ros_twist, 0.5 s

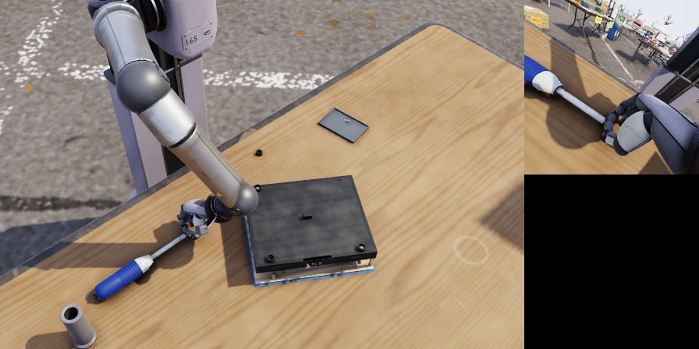R 386 -253 774, 0 -37 -93, -100 0 0, 0, tips 15 33 90, 16 43 91, 6 37 55, -9 35 50. Base. Camera 997 -581 1788, -48 43 -77, 66 75 1

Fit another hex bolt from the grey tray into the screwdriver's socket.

twist: {linear: {x: -0.004, y: 0.000, z: 0.000}, angular: {x: 0.00, y: 0.00, z: 0.00}}
gripper: {position: 0.000}
thumb: {thumb_x: 0.000, thumb_y: 0.000, thumb_z: 0.000}
index: {index_x: 0.000, index_y: 0.000, index_z: 0.000}
middle: {middle_x: 0.000, middle_y: 0.000, middle_z: 0.000}
ring: {ring_x: 0.000, ring_y: 0.000, ring_z: 0.000}
cmd_vel: {linear: {x: 0.000, y: 0.000}, angular: {z: 0.000}}
